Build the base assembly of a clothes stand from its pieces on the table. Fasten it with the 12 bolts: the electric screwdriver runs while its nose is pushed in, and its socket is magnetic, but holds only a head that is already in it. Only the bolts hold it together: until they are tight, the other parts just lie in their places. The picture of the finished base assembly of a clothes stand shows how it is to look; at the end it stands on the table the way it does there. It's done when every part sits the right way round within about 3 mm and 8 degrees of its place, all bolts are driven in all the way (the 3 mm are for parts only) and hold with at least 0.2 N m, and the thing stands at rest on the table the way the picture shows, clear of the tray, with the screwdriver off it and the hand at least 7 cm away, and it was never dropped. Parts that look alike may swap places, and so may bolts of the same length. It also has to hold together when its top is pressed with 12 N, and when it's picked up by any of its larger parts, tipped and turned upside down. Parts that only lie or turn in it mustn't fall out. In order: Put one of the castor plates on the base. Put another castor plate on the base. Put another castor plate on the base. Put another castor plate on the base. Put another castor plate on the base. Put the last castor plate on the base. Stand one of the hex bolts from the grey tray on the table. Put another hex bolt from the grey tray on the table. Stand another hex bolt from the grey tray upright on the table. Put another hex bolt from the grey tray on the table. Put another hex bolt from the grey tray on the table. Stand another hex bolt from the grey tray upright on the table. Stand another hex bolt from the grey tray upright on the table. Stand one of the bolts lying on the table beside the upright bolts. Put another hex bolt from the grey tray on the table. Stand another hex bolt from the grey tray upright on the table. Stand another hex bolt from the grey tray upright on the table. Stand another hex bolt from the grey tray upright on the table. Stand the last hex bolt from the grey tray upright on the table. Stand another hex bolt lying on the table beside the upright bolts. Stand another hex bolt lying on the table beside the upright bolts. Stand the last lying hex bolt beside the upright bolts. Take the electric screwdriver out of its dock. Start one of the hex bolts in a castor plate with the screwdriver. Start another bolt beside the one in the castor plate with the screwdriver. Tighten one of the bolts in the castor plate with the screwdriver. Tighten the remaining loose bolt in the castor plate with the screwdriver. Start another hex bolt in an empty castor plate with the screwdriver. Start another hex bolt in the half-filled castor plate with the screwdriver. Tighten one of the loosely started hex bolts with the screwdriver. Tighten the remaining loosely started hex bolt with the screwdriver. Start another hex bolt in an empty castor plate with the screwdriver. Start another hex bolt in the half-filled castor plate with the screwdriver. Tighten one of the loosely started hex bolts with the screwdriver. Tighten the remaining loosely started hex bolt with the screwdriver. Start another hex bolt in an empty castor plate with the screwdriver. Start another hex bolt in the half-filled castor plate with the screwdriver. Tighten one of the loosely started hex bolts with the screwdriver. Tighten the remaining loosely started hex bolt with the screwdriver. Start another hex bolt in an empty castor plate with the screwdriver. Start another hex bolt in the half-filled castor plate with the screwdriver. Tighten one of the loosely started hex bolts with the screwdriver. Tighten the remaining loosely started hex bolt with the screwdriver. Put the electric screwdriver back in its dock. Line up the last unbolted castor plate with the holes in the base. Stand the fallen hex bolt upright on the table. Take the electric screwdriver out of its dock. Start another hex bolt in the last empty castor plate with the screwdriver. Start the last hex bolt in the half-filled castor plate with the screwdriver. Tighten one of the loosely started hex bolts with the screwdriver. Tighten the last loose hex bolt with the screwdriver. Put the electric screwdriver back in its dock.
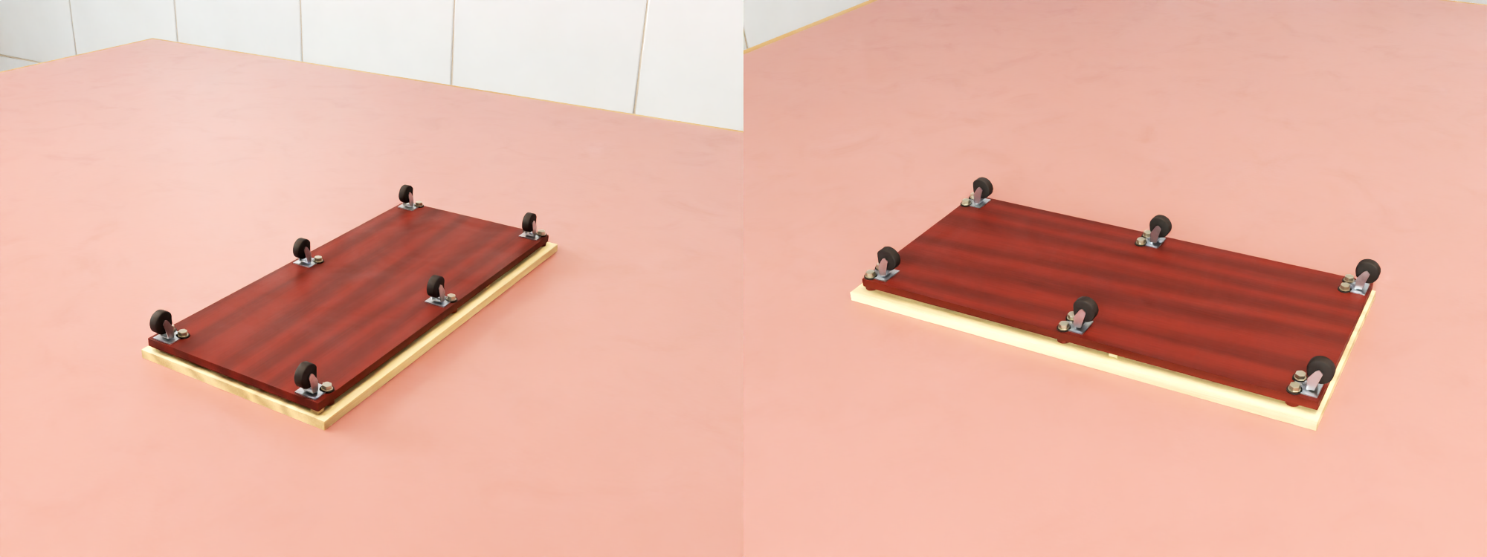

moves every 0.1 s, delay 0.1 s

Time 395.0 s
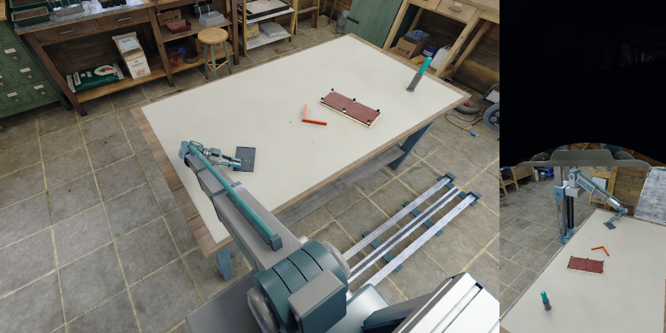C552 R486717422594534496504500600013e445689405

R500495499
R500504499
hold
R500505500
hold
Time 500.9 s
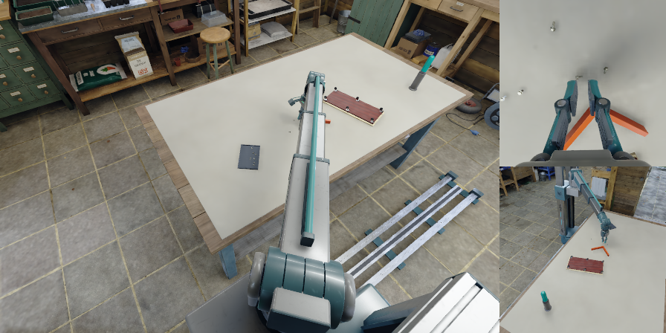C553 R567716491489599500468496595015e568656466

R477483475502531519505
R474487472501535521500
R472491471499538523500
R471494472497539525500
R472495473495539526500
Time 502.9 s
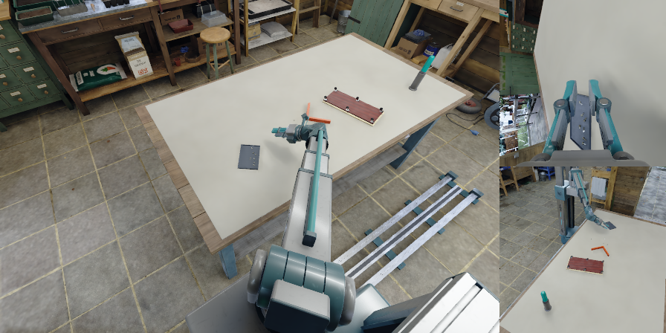C553 R530707455434549556556582494017e561671400

R482500480480528532500
R481500480480527533500
R481500480480527533500
R481501479480526533500
R481502478479525533500
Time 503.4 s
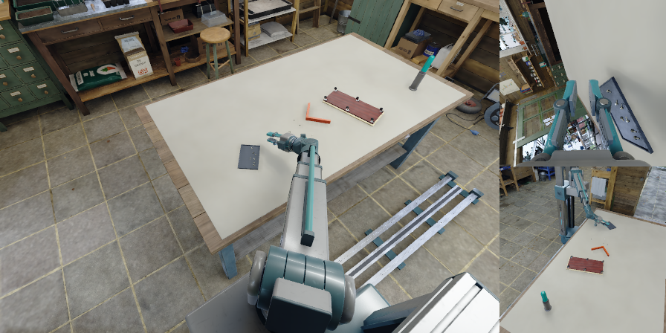C553 R523707447439538570507590457017e551676385

R480503477479525534500
R480503477480525534500
R480504477480525535500
R480505476480525534500
R480508476481524534500
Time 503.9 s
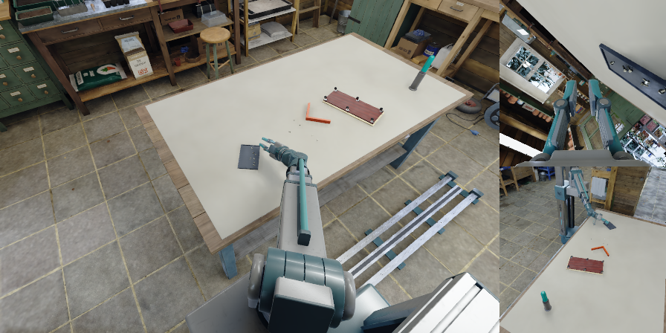C553 R515708439449533580452566442017e540678372

R480511476482523533500
R482515479484521530500
R484516483485519527500
R488517487487516523500
R490517489489513519500
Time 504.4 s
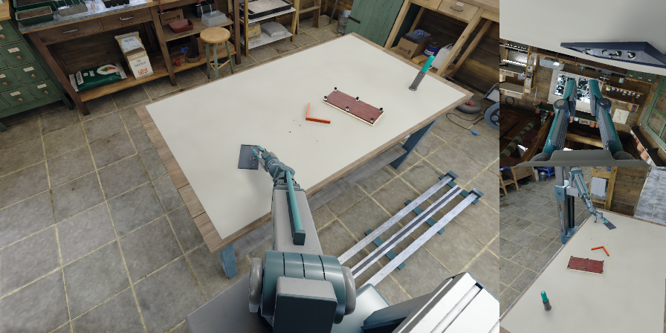C553 R507712430461532586415523453017e528681360

R493518493492510514500
R495518496495507509500
R498514499
R499509500
hold
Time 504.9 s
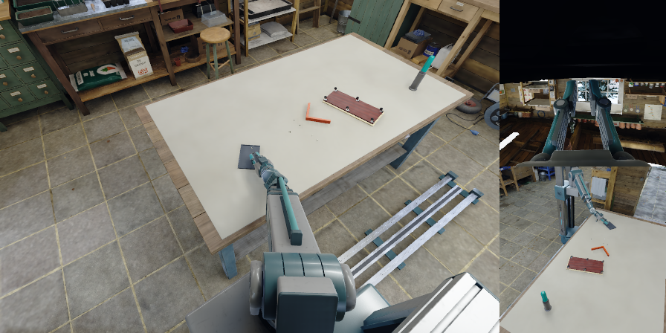C553 R504719428466534588407501464017e523686357

hold
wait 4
R500500500500500501500
hold
hold
hold
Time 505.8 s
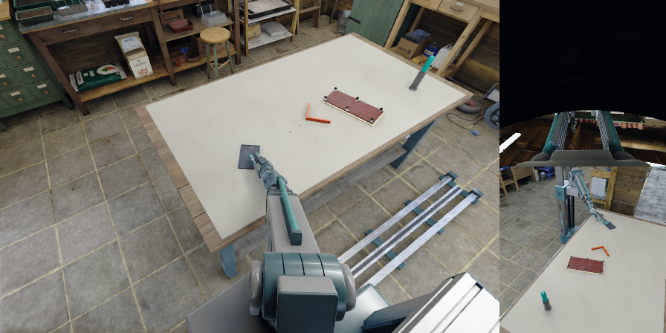C553 R504720428466534588407500464017e523686357

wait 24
R500500500500500500493
R500501500
R501502500500501500500
R502503500
R502503500500502500500
R502503500
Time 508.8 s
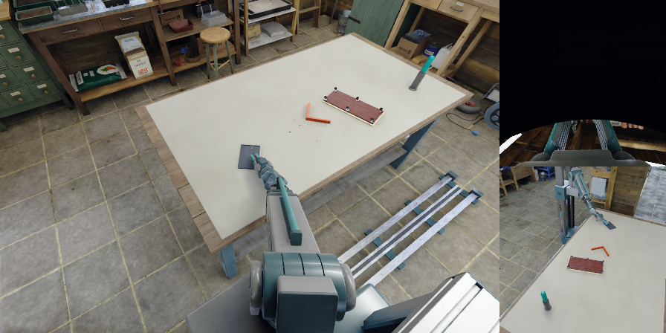C553 R505720428467534588406500465010e523687357

R501503500
R499502500
R497501499
R495501499
R495500498
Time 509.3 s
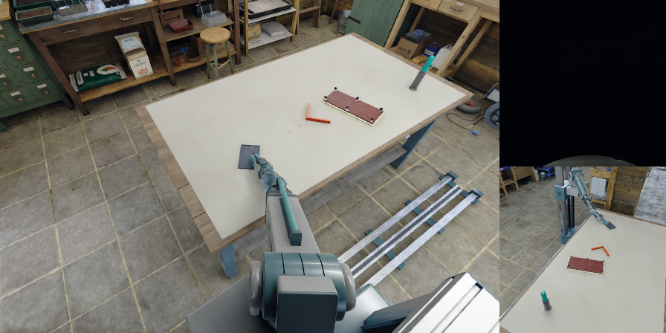C553 R505721428468534588406500466010e523688357

R496500498
hold
hold
R500500500500500500510
R500499501
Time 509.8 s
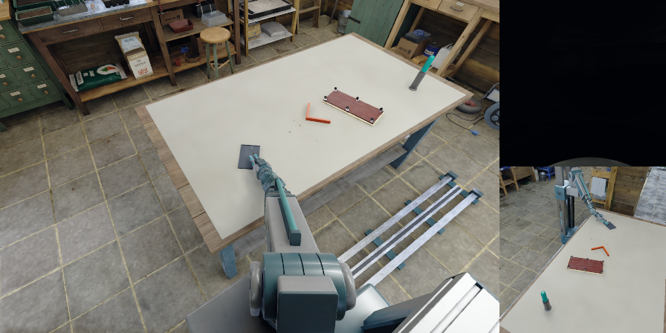C553 R503721427468534588406500466010e521688356

R502497501
R502497501
hold
hold
hold
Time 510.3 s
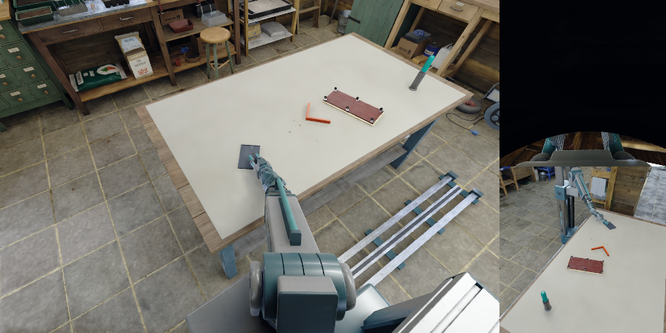C553 R504721427468534588406500466020e522687357

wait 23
R500500501500501500490
R500501501500504500500
R499502501500508500500
R499504500500510500500
R499504499500509500500
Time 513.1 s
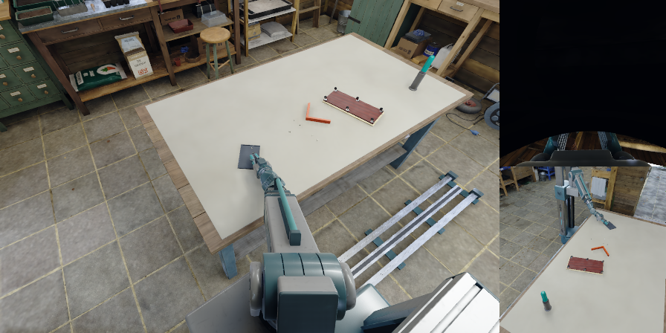C553 R504721428471534589405500469009e520687356

R500504499
R500503499
R501503500
hold
hold
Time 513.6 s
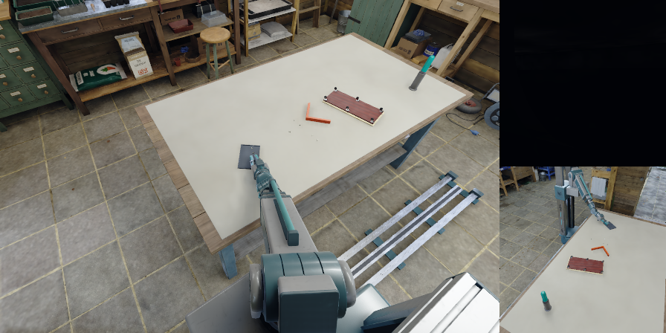C553 R504722428478534592403500477010e517688355

R500501501
R500502500
hold
R500502500
hold
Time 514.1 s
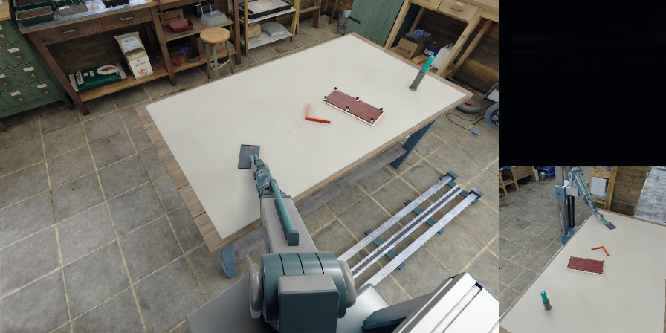C553 R504723428478534592403500477010e517689355

R500502500
R500500500
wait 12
R500500500500500500495
R500500500500500500495
R500500500500500500491
hold
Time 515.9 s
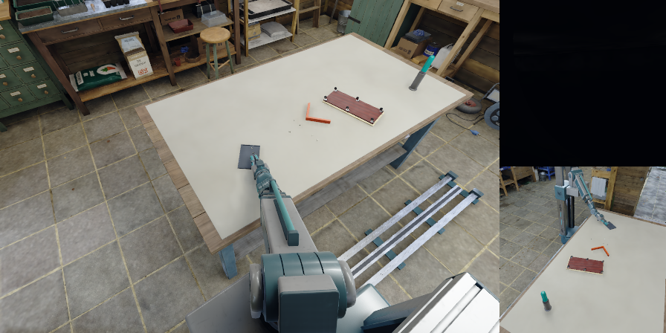C553 R504723428478534592403500477007e517689355

hold
hold
hold
R500499500
R500497500
R500493500
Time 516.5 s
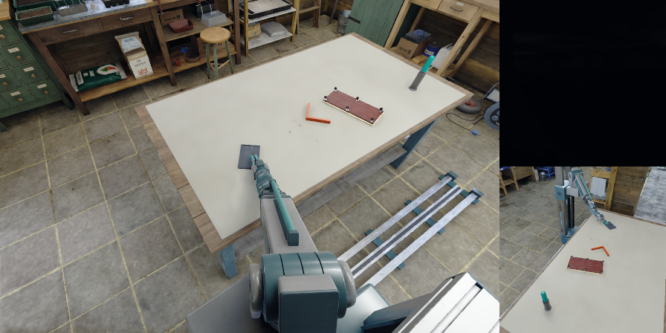C553 R504723428478534592403500477006e517689355

R500490500
R500487500
R500487501
hold
hold
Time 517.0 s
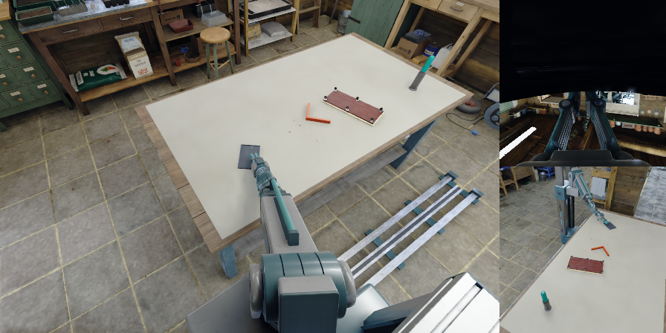C553 R504719428478534592403500477006e517685355

R500498500
hold
hold
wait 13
R502497502499499499500
R507490505497496496500
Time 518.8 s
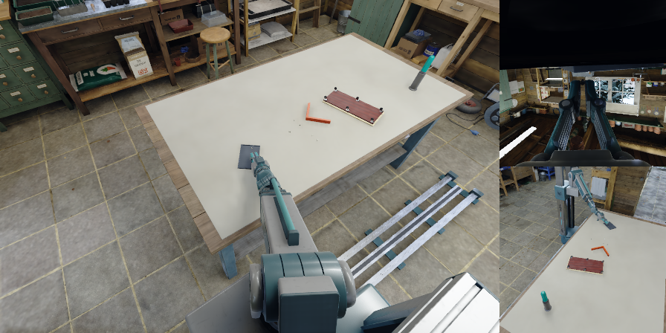C553 R504718428478534592403500477006e517684355

R512484509496494494500
R517482512494492492500
R519484513494492492500
R520485514494491491500
R523488517493490490500
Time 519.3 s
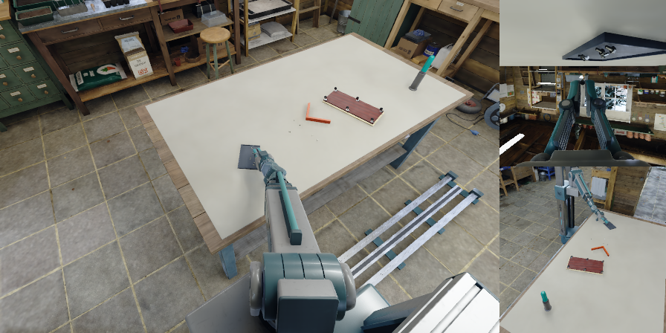C553 R508713431474541587405505469006e523677359

R528490521491487487500
R533493524489486485500
R539495528486482482500
R544497532484479478500
R550499536481476475500
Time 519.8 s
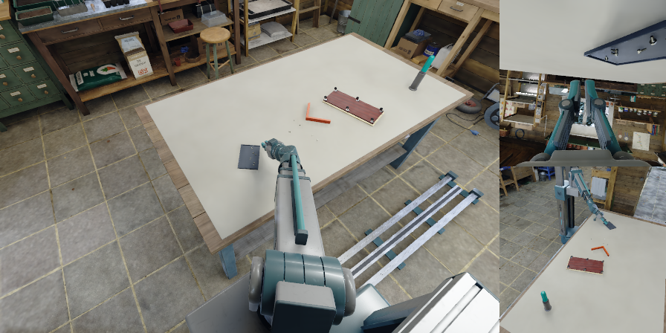C553 R519709439467556576414516452006e534668372

R555501538480474473500
R557501538479473472500
R557501538479473472500
R556502538480473473500
R554503538480473473500
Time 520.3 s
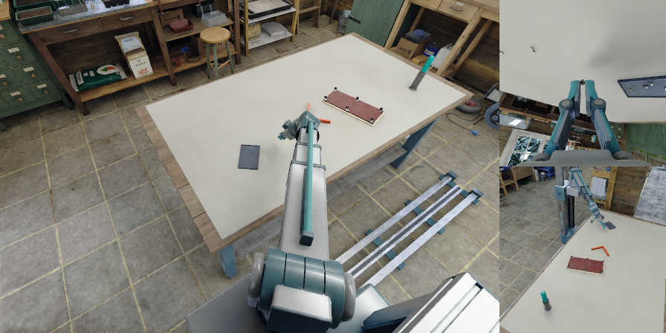C553 R540709453470584546444524421006e551656403

R553505538481474474500
R551507537482475475500
R548509535483477478500
R543513532485480480500
R536517527488483484500
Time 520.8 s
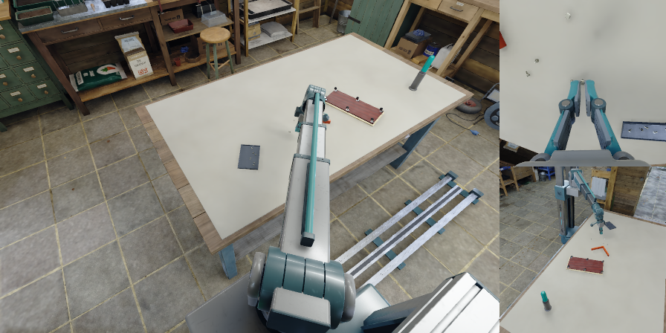C553 R561711467491598515481513403006e560651434

R528522522490486486500
R519524514493490490500
R511524508496493494500
R504518503498496497500
R501510501
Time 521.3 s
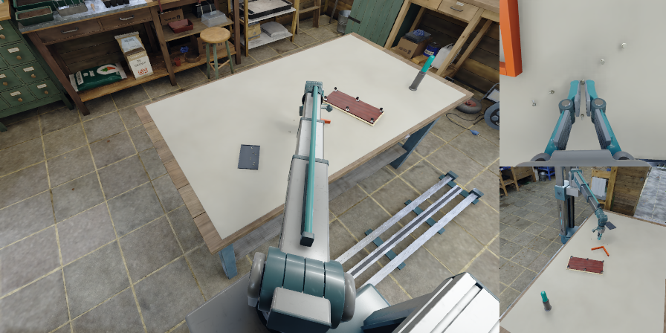C553 R572719475507600501501501400006e563657450

hold
hold
hold
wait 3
R500502500
R500503500
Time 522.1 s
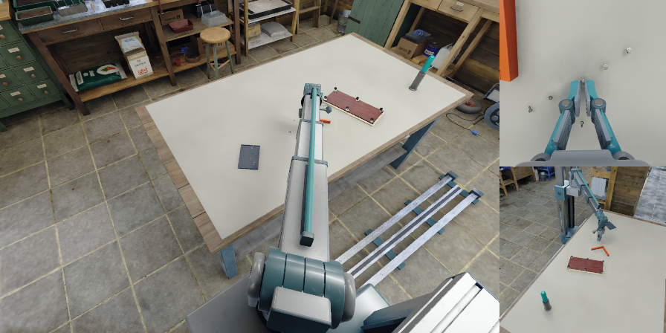C553 R572721475508600500503500400006e562660451

R500503500
R500503500
hold
R500502500
hold
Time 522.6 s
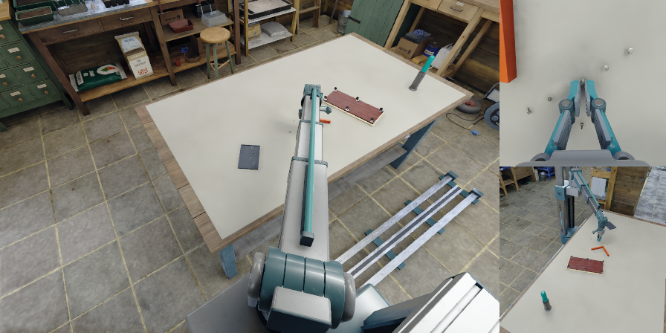C553 R572722475508600500503500400006e562661451

R500501500
R500501500
hold
R500502500
hold
hold
R500500500
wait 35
R500499500
hold
R500499500500500500514
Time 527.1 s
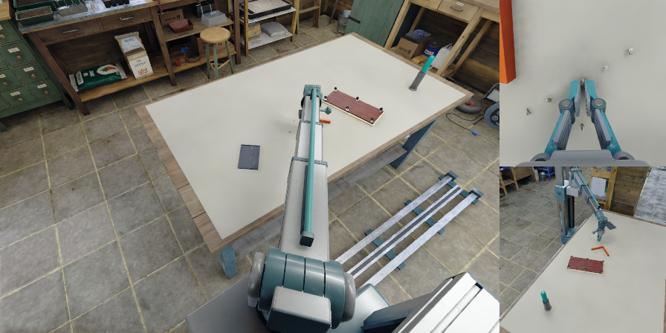C553 R572723476508600500503500400006e563661451

R500500500500500500509
hold
hold
hold
hold
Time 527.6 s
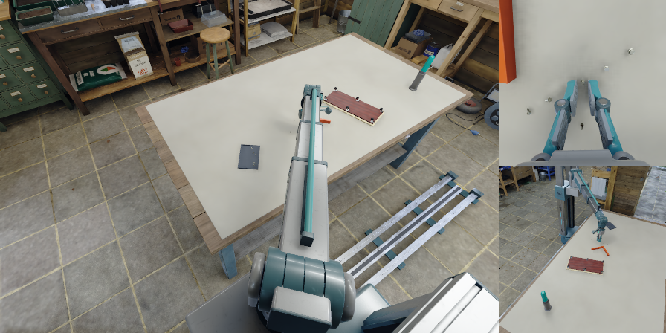C553 R572723476508600500503500400015e563661451

R500499500
R501498500
R501495500
R501492500
R500488500
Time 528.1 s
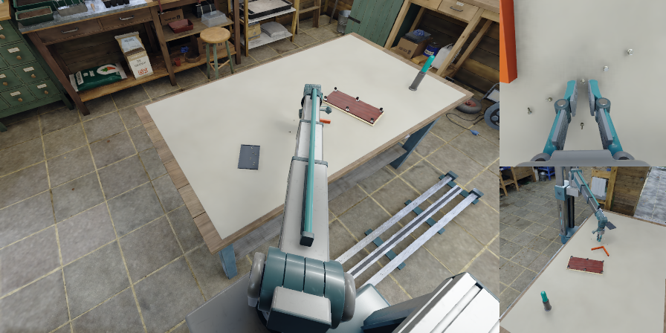C553 R573722476508600500503500400015e563661451

R500484500
R500479500500500500505
R500473501
R500470501
R500470500
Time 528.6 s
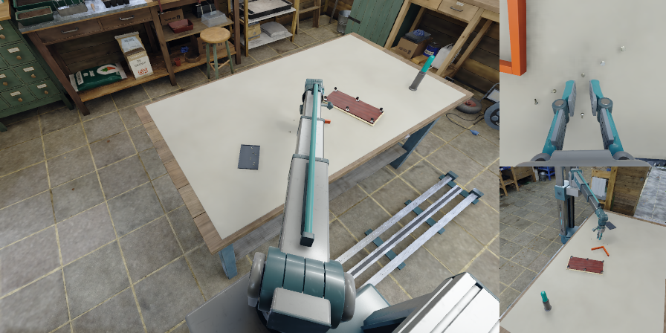C553 R573714476508600500503500400020e563655451

R500476500500500500497
R500484499
hold
R500498500
hold
